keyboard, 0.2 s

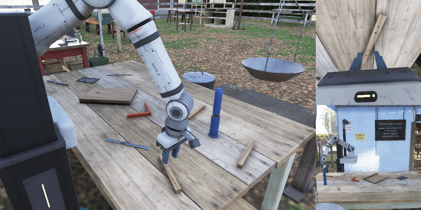R 42 505 620, -10 98 17, -75 3 -66, 36. Base. Camera 578, 0 44 90, 100 0 0

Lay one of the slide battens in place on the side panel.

> a2 s2 k3 e7 l1
